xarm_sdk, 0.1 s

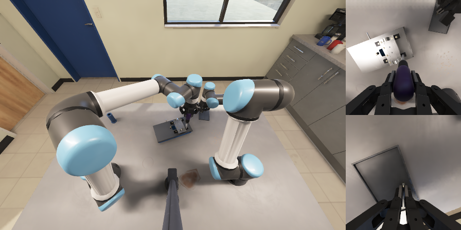R 583 -279 788, 0 0 -100, 50 87 0, 3. L 385 -115 990, 2 -1 -100, 0 -100 1, 34. Camera -86 -1 1616, 60 -1 -80, -1 -100 0
right.set_servo_cartesian([582.9, -279.5, 788.4, 179.9, -0.4, 150.0])
right.set_gripper_position(29)
left.set_servo_cartesian([384.6, -115.0, 990.2, 179.7, -0.9, -0.2])
left.set_gripper_position(338)

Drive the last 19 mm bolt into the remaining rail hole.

right.set_gripper_position(0)
left.set_servo_cartesian([384.1, -115.0, 986.2, 179.6, -0.7, -0.2])
left.set_gripper_position(245)
